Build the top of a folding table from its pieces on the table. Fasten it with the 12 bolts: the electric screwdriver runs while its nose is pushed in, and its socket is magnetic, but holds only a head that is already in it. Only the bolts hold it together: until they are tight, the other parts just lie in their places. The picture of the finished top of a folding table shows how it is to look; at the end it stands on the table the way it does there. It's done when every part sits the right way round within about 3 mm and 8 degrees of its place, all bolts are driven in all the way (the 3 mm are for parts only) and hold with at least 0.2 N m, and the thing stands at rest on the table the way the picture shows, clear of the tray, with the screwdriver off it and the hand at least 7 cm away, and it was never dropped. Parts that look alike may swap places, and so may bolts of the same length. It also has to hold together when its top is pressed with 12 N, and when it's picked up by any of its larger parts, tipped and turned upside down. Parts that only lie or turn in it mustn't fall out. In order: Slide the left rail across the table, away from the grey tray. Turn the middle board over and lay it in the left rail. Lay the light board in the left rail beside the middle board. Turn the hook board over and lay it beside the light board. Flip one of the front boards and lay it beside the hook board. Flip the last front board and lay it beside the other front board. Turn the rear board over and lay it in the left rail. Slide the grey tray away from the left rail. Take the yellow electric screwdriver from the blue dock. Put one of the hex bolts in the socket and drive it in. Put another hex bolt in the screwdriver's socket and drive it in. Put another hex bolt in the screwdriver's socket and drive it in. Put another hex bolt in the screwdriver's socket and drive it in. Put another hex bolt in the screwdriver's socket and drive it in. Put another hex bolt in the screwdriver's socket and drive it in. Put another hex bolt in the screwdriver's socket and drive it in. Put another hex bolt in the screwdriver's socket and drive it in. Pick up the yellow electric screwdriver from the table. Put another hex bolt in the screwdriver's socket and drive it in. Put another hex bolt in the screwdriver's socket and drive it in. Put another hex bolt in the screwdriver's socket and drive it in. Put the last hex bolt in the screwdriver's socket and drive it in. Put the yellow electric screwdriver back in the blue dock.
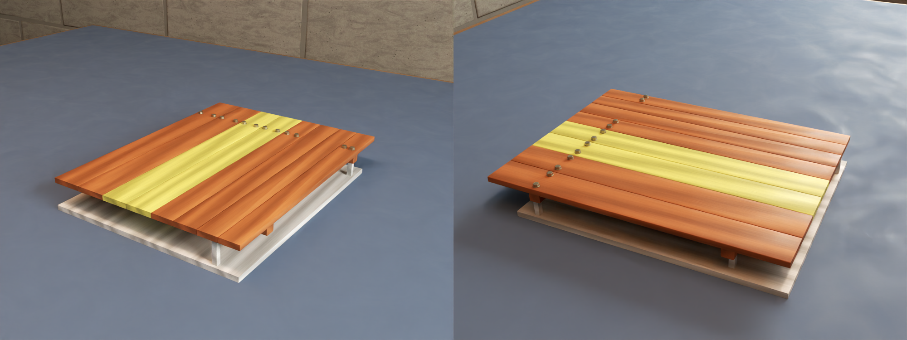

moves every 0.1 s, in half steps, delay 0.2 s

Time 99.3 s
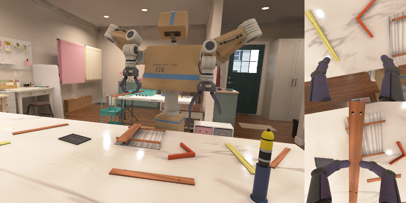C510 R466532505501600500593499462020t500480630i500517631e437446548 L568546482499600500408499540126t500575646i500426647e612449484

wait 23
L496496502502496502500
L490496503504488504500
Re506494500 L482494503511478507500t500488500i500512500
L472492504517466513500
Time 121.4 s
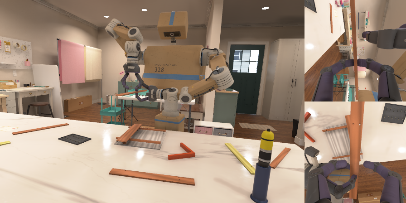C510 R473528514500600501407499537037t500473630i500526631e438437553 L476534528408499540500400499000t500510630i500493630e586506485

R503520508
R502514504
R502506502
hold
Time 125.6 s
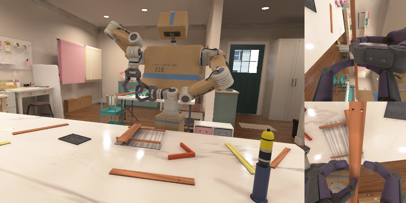C510 R474534517500600501407499537037t500473630i500526631e437441551 L476534528408499540500400499000t500510630i500493630e586506485

Rt500499499i500498499
Rt500502498i500493497
Rt500506496i500488494
Rt500511495i500483491
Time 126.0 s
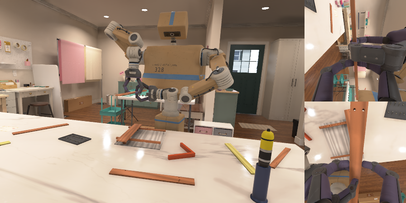C510 R474534517500600501407499537026t500479630i500522631e437441551 L476534528408499540500400499000t500510630i500493630e586506485

Rt500511495i500483491
Rt500512495i500483491
Ri500482491
Rt500512494
hold
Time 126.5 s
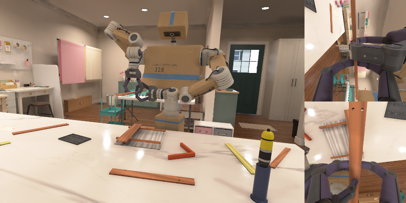C510 R474534517500600501407499537021t500481629i500518629e437441551 L476534528408499540501400499000t500510630i500493630e586505485

hold
hold
hold
hold
hold
hold
hold
hold
hold
hold
hold
hold
Ri500482491
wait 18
Lt500492495i500514491
Lt500498499i500504498
Lt500502500i500499500
Lt500504500i500496500
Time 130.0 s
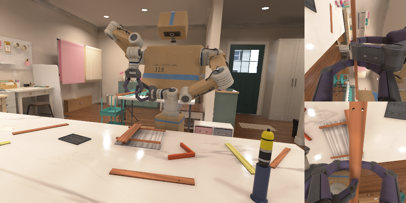C510 R474534517500600501407499537021t500481629i500519629e437441551 L476534528408499540500400499000t500510630i500493630e586505485

Lt500506500i500492500
Lt500515500i500483499
Lt500510501i500486500
Li500491500
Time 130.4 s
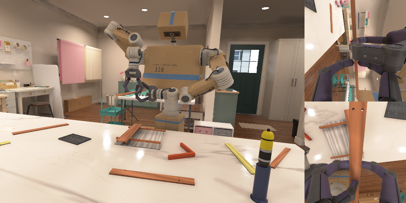C510 R474534517500600501407499537021t500481629i500519629e437441551 L476534528408499540500400499008t500514630i500490631e586505485

Li500498500
Lt500499499
hold
hold
hold
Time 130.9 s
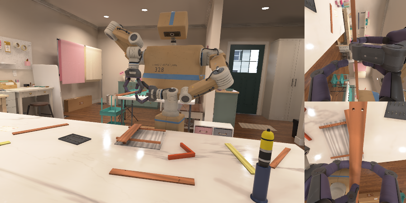C510 R474534517500600501407499537021t500481629i500519629e437441551 L476534528408499540500400499030t500524630i500477630e586506485

hold
L504498502
L516498497
L531498490
L551496480
L562496475
L558496476
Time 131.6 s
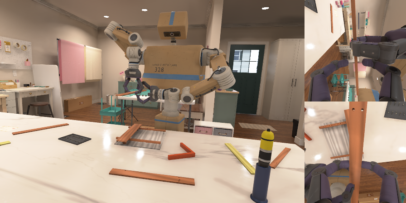C510 R474534517500600501407499537021t500481629i500519629e437441551 L479534527408499539500400499030t500524630i500477630e589505484

L545498483
L525498490498500500500
L510498497
hold
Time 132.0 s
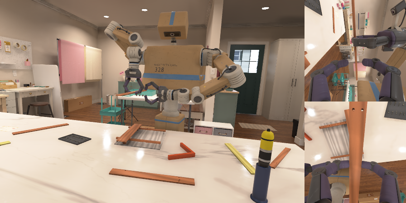C510 R474534517500600501407499537021t500481629i500519629e437441551 L491534522408499539500400499030t500524630i500477630e600502483

hold
hold
Ri500482492
hold
Ri500482491
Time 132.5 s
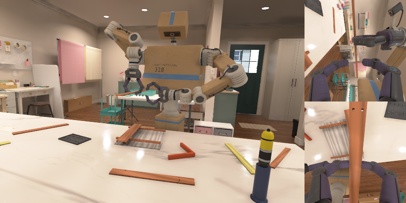C510 R474534517500600501407499537021t500481629i500519629e437441551 L492534521408500539500400500030t500524630i500477630e602502483

hold
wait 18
L508496499
L518496495
L537498487e528486498
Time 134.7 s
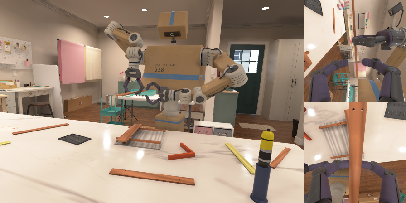C510 R474534517500600501407499537021t500481629i500519630e437441551 L492534521408499539500400500030t500524630i500477630e602502483

L556500478
R496504502 L578498468
R492516501 L589496461
R482534497 L595496459
